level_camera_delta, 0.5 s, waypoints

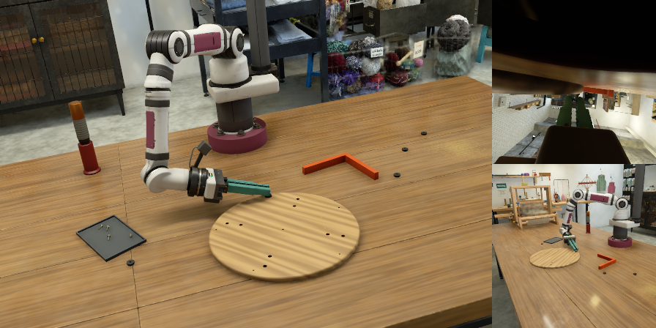R -20 603 1069, 95 30 12, -14 4 99, 6. Camera 634, -5 45 89, 99 10 0

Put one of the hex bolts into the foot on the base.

R500502498500500500494
